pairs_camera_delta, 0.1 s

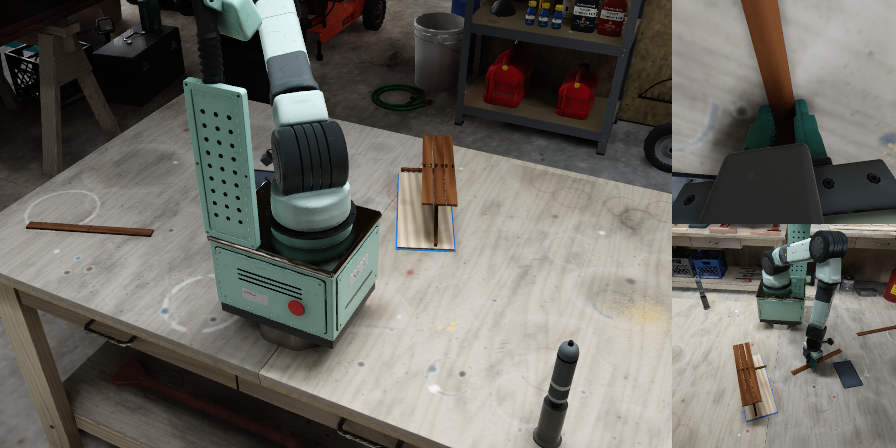R -75 -46 1761, 1 81 58, 13 58 -81, 23. Camera 1003, -1 -81 -58

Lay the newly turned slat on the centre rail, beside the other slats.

position x=-1 y=-6 z=-4 grip=-23
